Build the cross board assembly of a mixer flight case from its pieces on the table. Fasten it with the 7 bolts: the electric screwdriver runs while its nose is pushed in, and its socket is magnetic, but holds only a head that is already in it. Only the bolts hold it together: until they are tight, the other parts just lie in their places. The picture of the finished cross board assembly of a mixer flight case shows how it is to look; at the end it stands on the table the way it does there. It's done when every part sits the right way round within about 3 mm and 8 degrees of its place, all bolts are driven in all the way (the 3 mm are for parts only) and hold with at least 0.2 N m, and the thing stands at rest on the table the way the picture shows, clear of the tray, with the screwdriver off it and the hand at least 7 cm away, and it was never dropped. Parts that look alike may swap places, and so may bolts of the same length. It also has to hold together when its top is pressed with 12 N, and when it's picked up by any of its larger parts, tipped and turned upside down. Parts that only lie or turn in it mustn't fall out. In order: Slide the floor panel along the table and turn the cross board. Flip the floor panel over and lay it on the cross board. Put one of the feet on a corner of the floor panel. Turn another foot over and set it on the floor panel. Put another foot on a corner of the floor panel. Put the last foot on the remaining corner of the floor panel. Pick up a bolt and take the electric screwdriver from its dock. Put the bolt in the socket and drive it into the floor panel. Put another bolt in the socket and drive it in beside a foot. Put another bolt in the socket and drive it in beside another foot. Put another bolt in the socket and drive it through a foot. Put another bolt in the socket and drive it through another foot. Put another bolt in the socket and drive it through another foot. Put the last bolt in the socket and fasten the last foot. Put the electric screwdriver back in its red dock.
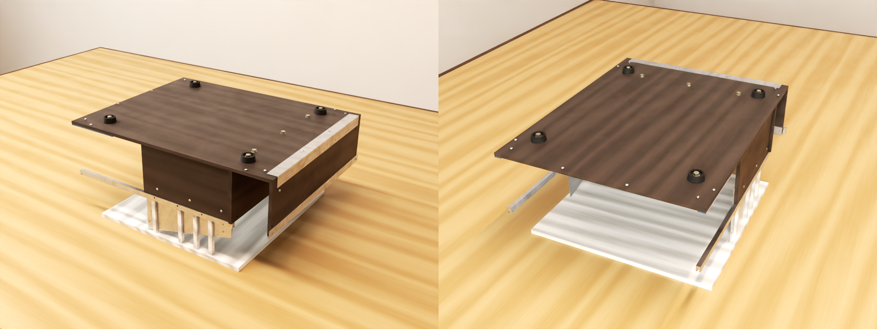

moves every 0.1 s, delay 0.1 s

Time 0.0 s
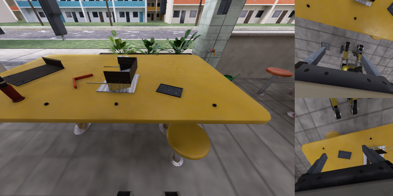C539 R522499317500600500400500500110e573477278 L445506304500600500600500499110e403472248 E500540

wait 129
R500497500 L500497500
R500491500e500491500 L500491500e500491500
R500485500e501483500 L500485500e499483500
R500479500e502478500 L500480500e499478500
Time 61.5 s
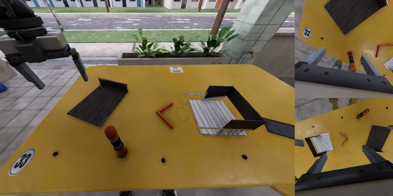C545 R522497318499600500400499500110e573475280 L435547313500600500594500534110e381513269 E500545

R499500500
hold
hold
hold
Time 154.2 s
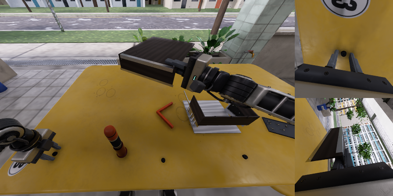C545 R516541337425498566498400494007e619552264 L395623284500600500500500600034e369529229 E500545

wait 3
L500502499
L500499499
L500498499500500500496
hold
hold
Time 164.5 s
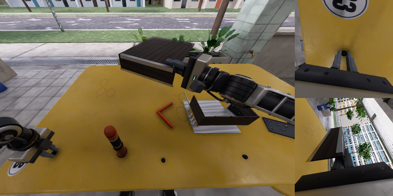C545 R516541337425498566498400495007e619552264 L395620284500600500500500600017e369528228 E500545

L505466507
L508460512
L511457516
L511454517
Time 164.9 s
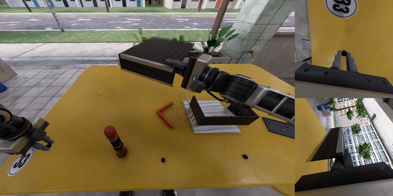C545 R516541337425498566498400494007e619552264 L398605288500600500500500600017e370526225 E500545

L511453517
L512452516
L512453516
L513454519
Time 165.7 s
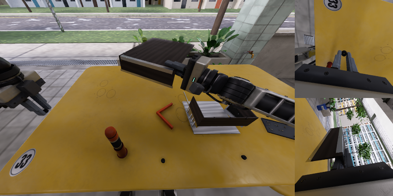C545 R516543337425498566497400494007e618553264 L410569305500600500500500600017e370531244 E500545

L518480526e511496536
Re502500503 L513487519
Re502500504 L508491513
Re502501504 L504496506
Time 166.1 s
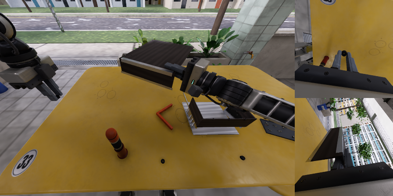C545 R516545337425499566497400495007e618555263 L416563315500600499500501600017e375532260 E500545

Re502501504 L502498502501500500500
Re502501504
Re502501504
R500499500e502501504
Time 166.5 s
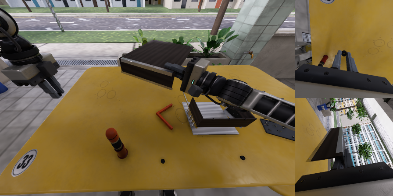C545 R516545337425499566497400495007e618555263 L417562317500600500500500600017e375532263 E500545

hold
R500498500 L500499500
L500498500e501505503
Le502510504
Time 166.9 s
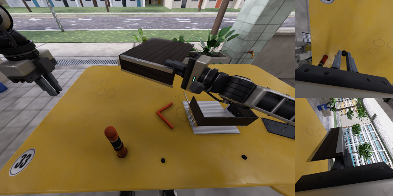C545 R516542337425499566497400495007e619552264 L417559317500600500500500600017e376531263 E500545

Le502511504
R500498500 L500500500
Re500504503
Le500502500
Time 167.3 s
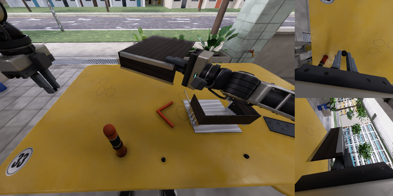C545 R516538337425499566497400495007e619550265 L417556317500600500500500600017e376531265 E500545

hold
hold
hold
hold
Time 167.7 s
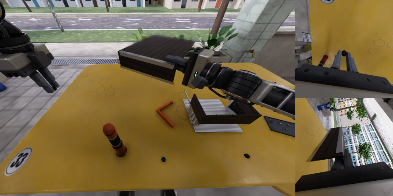C545 R516538337425499566497400495007e619549265 L417555317500600500500500600017e376531265 E500545

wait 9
B499500502
R497499501 L498500498 B498500507
R493499501502498500500 L494500494500498500500 B495500516
R487499501502497500500 L490500491500497500500 B492500526
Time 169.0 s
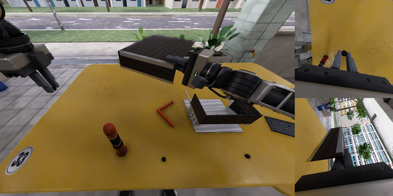C545 R516538338425499566497400495007e619549266 L417555316500600500500500600017e376531264 E500545

R484498501501496500500 L487500488500496500500 B488500535
R483498501501496501500 L487500487500496500500 B486499543
R484498501502496501500 L487499487500496499500 B483499551
R485499501501497500500 L488499488500496500500 B481499558
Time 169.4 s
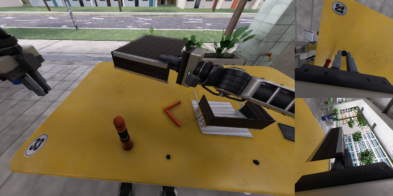C545 R510538338421499562497400495007e615549272 L412556312500600500495500600017e373530255 E500545

R485498500501497500500 L489500489500497500500 B479499564
R486499500502497500500 L490500490500497500500 B478499570
R489499500501497500500 L492500491500497500500 B476498574
R490499499501498500500 L493500491 B475498578
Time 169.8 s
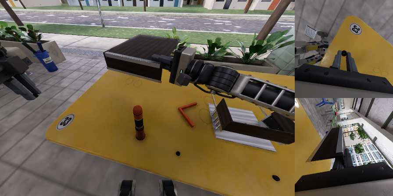C545 R503538339418499557498400494007e612550276 L407555307500600500489500599017e372530251 E500545

R493498499 L494499493500498500500 B474498580
R494499500501499501500 L495499495 B474498582
L497500497 B474498582
R499498500 L499500498 B474498581
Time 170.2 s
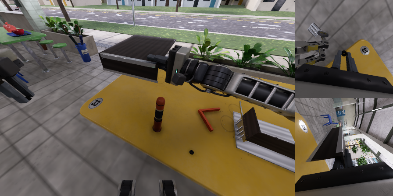C545 R499538339417499555498400495007e610549279 L404555304500600500486500599017e371529247 E500545

B475498579
R502499499 L502500501 B476498576
R505499500 L503500503 B477498572
R507499500502501501500 L505499505499501500500 B478499568
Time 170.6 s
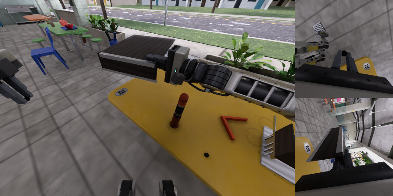C545 R499537339416499555498400495007e610549279 L404556304500600501486499599017e371529247 E500545

R508499500502502501500 L506499506500502500500 B480499562
R509500499501503500500 L507500508500503501500 B482499555
R513499500501503500500 L509500509500503501500 B484499548
R515499500501503501500 L511500510500503500500 B487500540
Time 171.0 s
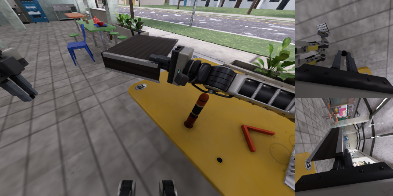C545 R502538339418498556498400494007e611550278 L406555306500600500488500599017e371530247 E500545

R514499499501503501500 L511500511500503500500 B490500531
R515499500501504500500 L512500512500504500500 B493500522
R517499499502504501500 L513500512500504500500 B496500513
R518499498502504501500 L514500512500504500500 B498500505
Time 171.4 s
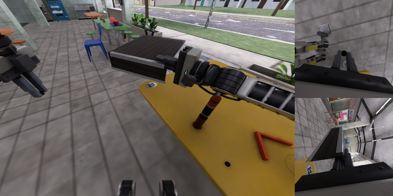C545 R509538338421499561497400495007e615550272 L411555311500600500494500600017e374531258 E500545

R516499499501503500500 L513500511500504500500 B494500501
R511498499501502500500 L510500508 B485500500
R506498497 L505499503 B474500500
R503498497502501501500 L502499501501501500500 B464500500
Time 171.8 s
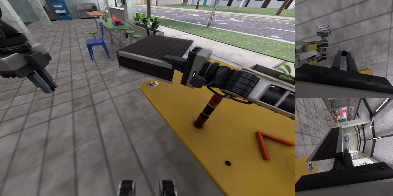C545 R515538338424499565497400495007e618549265 L416556316500600500499500600017e376531264 E500545

B455500500
L500500499 B448500500
B443500500
B438500500
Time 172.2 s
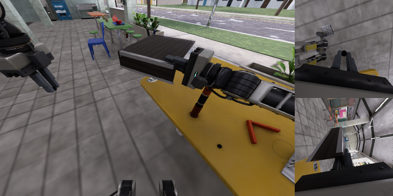C545 R516538337425498566498400495007e619550265 L417555316500600500500500600017e377531265 E500545

B434500500
B432500500
B431500500
R500499500501500500500 B432500500
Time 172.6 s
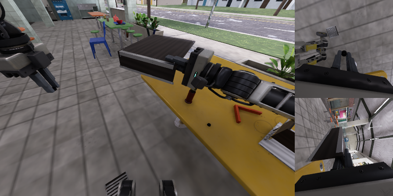C545 R516538337425498566498400494007e619550265 L417555316500600501500499600017e377531265 E500545

B434500500
B438500500
R500499501 B443500500
B450500500
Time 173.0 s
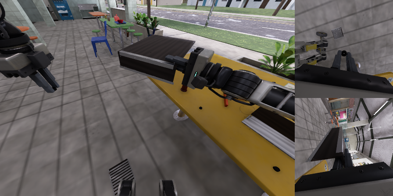C545 R516538337425498566497400495007e619550265 L417555316500600501500499600017e377531265 E500545

B457500500
B465500500
B474500500
B484500500
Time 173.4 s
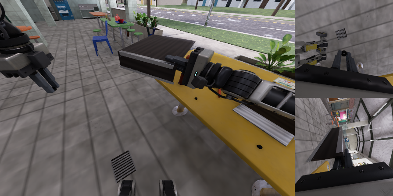C545 R516537337425498566497400495007e619550265 L417555317500600501500499600017e377531265 E500545

L500500501499500500500
R501500501e501496500 L501500502 B500500496
R504500501501501500500 L504501504500501500500 B501500489
R510498499501502500500 L508500506500502500500 B500500480
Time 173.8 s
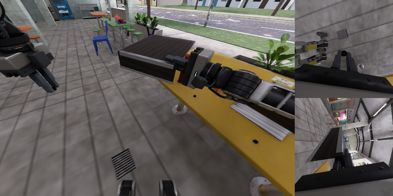C545 R516538337425499566497400495007e619549265 L417555317500600500500500600017e377531265 E500545

R514498497502503501500 L511499508500503500500 B499500472
R515499497502504501500 L512500509500504500500 B499500465
R514499498501504500500 L513500509500504500500 B499500458
R513498497501503500500 L512499509501503500500e507497511 B500500450
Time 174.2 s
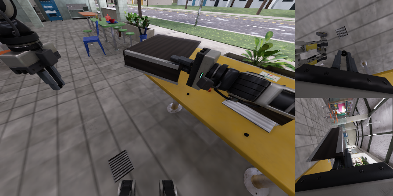C545 R521537337428498569497400495007e621548260 L421555320500600500504500600017e379532270 E500545

R514499497501503500500 L512500509501503500500 B500500444
R513499497501503501500 L512500508500503500500 B500500438
R511498497502503501500 L510500507500503500500 B500500433
R510499498502502500500 L509500506500503500500 B500500428
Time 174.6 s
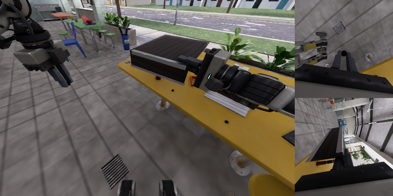C545 R527537335431499572497400495007e624548255 L426555324500600500509500600017e383531275 E500545

R509499498501502500500 L509500505 B500500424
R507498498501502501500 L508499504501502500500 B500500421
R506499498 L506499504501502500500 B500500419
R505499499501501500500 L504500503 B500500418
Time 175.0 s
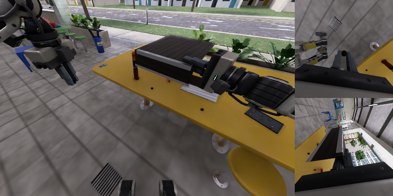C545 R531537334434498575497400495007e625548250 L430555326500600500512500599017e385531278 E500545

R503499499 L503500502500501500500 B500500417
R501499499 L503500501 B500500417
R501499500 B500500418
R500498501 L500500500 B500500419
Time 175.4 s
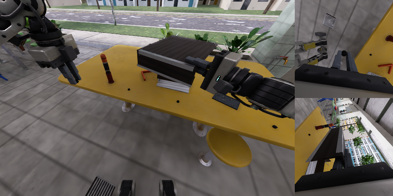C545 R533537334434499575497400496007e626547249 L432555327500600500514500599017e386531280 E500545

R498498501 L498500499 B500500422
R496498501 L496500498500499500500 B500500425
R494499501502499500500 L495500496 B500500429
R493499502502498500500 L494500495500499500500 B500500434
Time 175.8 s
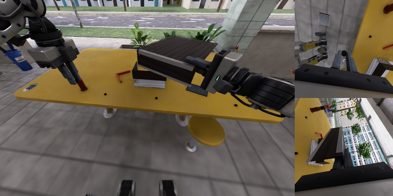C545 R532537334434499576497400496007e625548249 L431555327500600500513500599017e386531279 E500545

R492499503502498500500e498498509 L493500495500498500500 B500500439
R490498502501498500500 L491500494500497500500 B500500445
R489498502501498500500 L490499494500497500500e493497490 B500500452
R488499503502497500500 L490499493500497500500 B500500459
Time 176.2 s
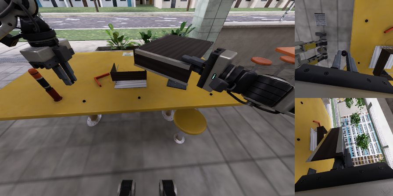C545 R529536335432499574497400495007e624547253 L428554325500600500511500599017e384530277 E500545

R487499503502497500500 L489501492500497500500 B500500466
R487499503501497501500e496499514 L488501491500497500500 B500500474
R486498503501496500500 L488499491500497500500 B500500482
R486498503502496500500 L487499490500496500500 B500500490
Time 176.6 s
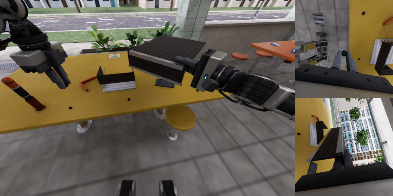C545 R523537336429499570497400495007e622548258 L423555322500600500506500600017e380531272 E500545

R485498502502497500500 L488499490500496500500 B503500497
R486499502501497500500 L489501491500497500500 B512500500
R490499503 L492501494 B525500500
R496500503501499501500 L496501498499499500500 B539500499
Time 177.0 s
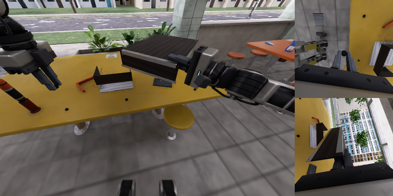C545 R517536337425499567497400495007e620548265 L418554318500600501501499600017e377531267 E500545

B550500499
B558500499
B561500499
R500499501 B561500499
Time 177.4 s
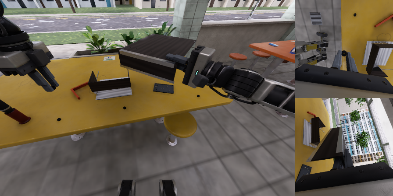C545 R516536337425498566497400495007e619548265 L417554317500600500500500600017e377531266 E500545

B557500500
R499499500 L499500499 B550500500
B540500499
R500498498 L500499499 B527500499
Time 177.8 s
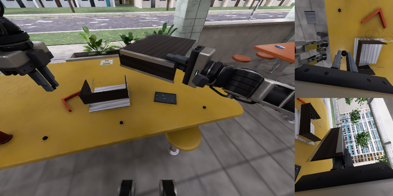C545 R516537337425499566497400495007e619548265 L417554316500600500500500600017e377530265 E500545

R500497498 L500499498 B513500500
R498497498 L499499497501499500500e498496496 B508500505
R494498499502498500500 L495499494501498500500 B517500517
R487500503501496500500 L489500491500497500500 B533501531
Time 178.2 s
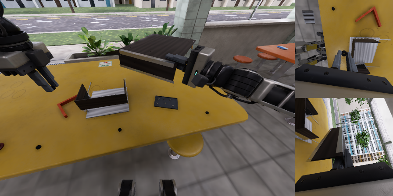C545 R516537338425498566497400495007e619549266 L417555316500600500499500600017e376530265 E500545

R480501506501495500500 L484502489499495499500 B547502542
R479499504501495500500 L484502487499495499500 B555502549
R484498501501496500500 L488500487500496500500 B557502552
R492499501 L494499492 B554502549
